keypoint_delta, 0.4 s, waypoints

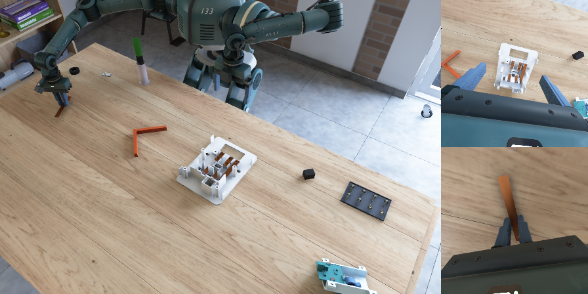R -673 1004 1148, 0 100 -2, -99 1 11, 15. L 39 761 918, 0 100 0, 82 0 -57, 110. Base. Camera 1027, 0 75 66, 100 0 0

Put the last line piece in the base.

R500464500485500502515499499 L500500500 B500500500
